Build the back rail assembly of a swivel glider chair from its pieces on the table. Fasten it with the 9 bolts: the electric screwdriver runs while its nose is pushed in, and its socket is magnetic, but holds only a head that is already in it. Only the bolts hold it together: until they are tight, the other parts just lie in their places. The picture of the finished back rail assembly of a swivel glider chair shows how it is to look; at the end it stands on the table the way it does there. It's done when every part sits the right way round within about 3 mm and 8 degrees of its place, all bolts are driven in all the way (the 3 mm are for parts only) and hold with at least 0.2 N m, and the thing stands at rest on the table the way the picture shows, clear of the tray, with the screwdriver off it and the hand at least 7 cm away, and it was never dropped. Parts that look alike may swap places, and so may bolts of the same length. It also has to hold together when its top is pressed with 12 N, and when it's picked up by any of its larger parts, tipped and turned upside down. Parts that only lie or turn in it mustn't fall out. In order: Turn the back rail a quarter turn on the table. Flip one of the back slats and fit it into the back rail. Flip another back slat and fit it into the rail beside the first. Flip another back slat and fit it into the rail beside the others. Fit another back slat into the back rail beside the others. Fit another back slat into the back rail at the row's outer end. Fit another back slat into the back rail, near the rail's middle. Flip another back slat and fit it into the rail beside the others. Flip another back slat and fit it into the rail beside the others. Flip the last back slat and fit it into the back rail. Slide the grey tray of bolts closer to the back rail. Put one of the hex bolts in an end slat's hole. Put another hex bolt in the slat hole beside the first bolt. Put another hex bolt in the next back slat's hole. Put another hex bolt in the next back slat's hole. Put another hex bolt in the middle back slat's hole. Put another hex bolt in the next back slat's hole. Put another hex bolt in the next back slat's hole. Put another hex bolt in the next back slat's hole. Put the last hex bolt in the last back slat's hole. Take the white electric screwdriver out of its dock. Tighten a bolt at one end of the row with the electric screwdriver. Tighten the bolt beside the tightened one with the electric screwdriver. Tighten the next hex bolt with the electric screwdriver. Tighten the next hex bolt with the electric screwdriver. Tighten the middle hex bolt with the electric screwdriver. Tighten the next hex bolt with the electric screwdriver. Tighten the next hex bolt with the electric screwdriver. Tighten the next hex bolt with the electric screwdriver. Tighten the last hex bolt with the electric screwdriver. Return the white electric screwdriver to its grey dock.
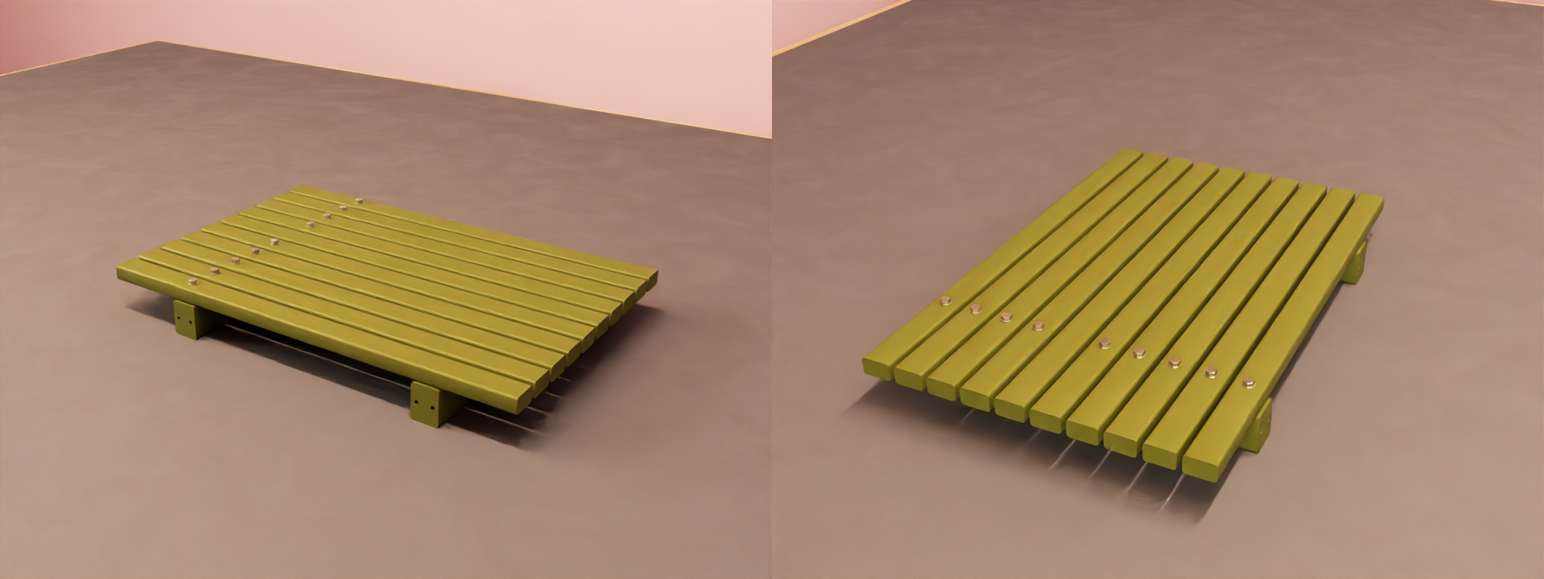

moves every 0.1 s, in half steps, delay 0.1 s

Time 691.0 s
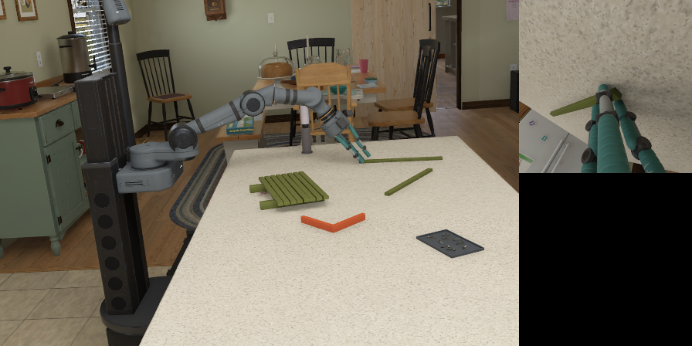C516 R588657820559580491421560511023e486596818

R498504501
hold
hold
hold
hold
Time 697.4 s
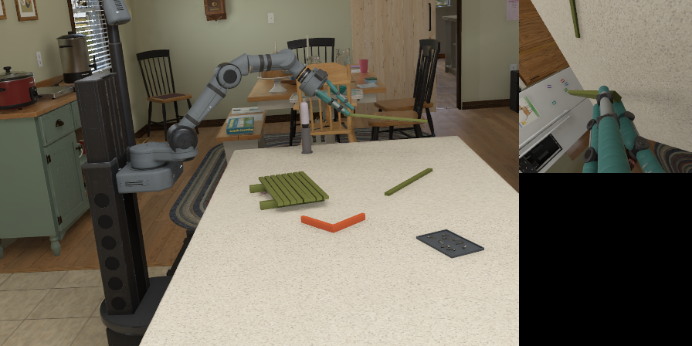C516 R573609820573564477432566469021e462566820

R463470490447482503500
R464472491448484505500
R465472493447486507500e476490510
R466472491446488510500
R465476489446490512500
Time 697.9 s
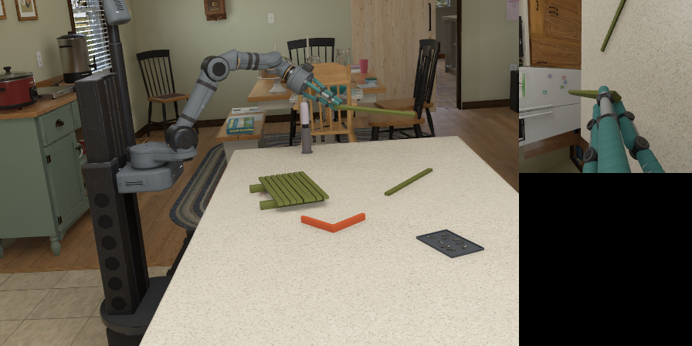C516 R563601818576551460438537430021e453561822

R466480491447490514500
R466482491448492516500
R467488490447496518500
R467494490448498520500
R467500490448498522500
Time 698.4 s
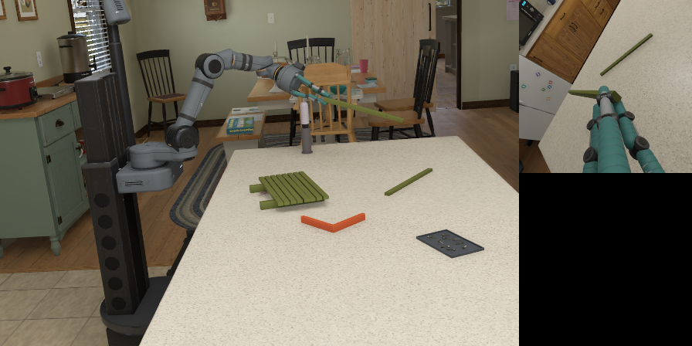C516 R554596815573539444443489418021e450559827

R467504488449498524500
R467506488453500527500
R467506488457502531500
R465506489459502537500
R464504487461502541500
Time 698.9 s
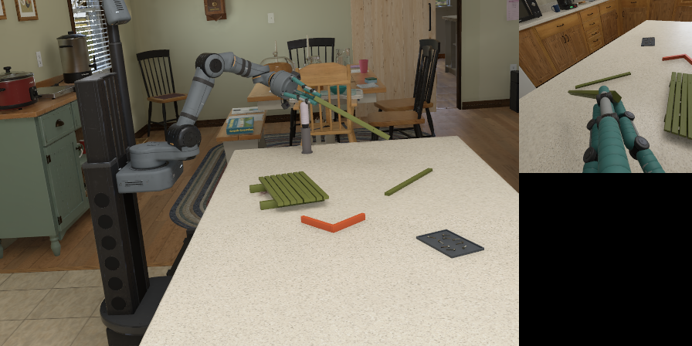C516 R545597812566529430455441433021e449559832

R465504489463502542500
R467504488466502543500
R465502489467500545500
R465502489469500544500
R465506493472502542500
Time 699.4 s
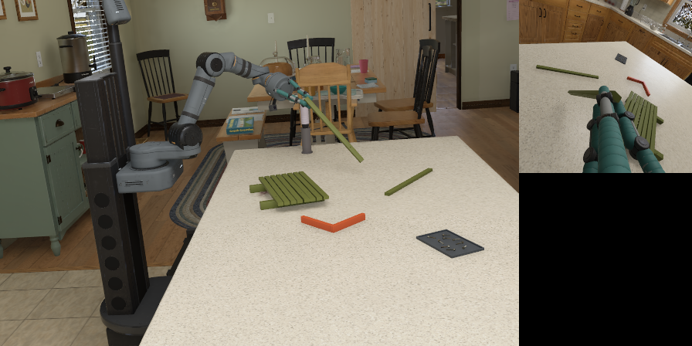C516 R535598808553528420486410459021e449558836

R465514504475502539500
R464524522482502529500
R463534540492502521500
R462548560502500514500
R462558568511500511500
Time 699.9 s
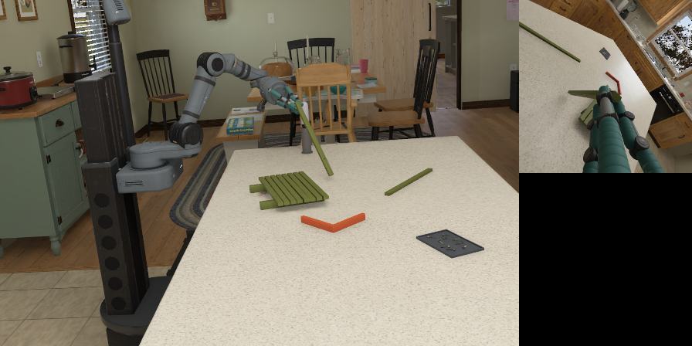C516 R525604814544530415513404474021e450560844

R464566568520500511500
R468570563530500515500
R472574557539502520500
R474576550545500524500
R476574545550500526500
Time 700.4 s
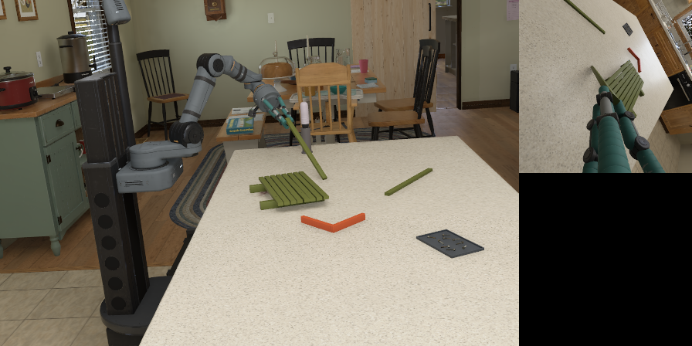C516 R516623832538554425525416453022e449560848

R477572542555500527500
R479568537557500528500
R483566531556500529500
R488562523556500529500
R491558519555500527500
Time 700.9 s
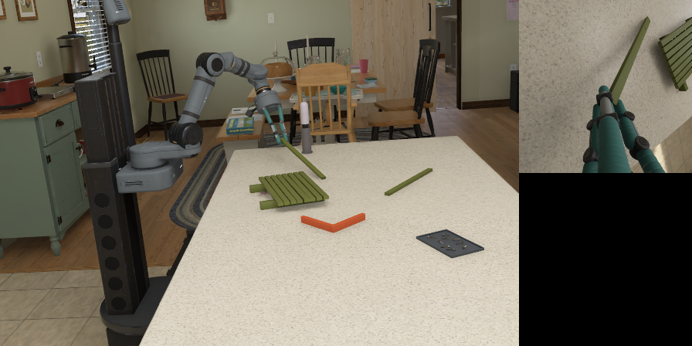C516 R510642842520589459542454421022e451559837

R493552514551500524500
R496546510544500521500
R499542507535500516500
R500534504524500510500
R500524500512502503500
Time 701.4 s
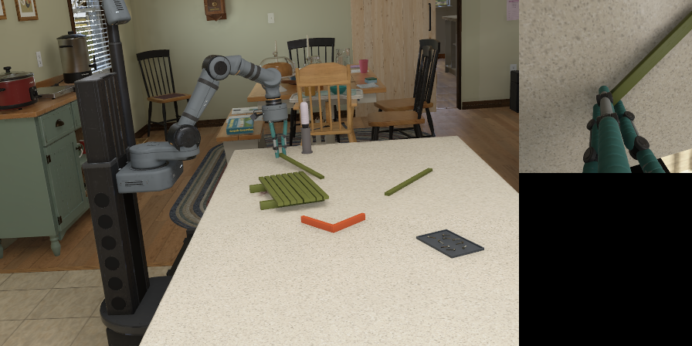C516 R508655845501600495547495412021e457562825

R501516497505502502500
R501510497503500501500
R502506499
hold
hold
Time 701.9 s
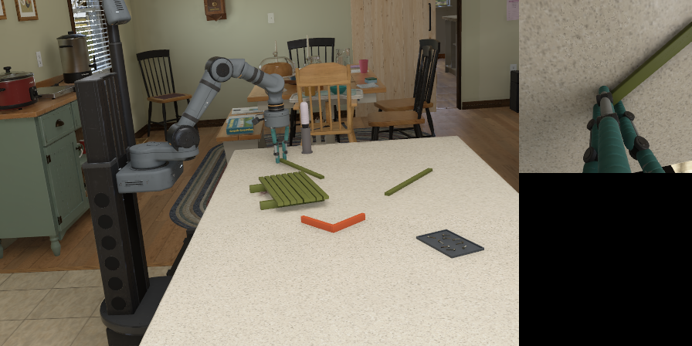C516 R508659845500600499546499411021e458563825

hold
hold
R500500500500500500515
R500500500500500500513
hold
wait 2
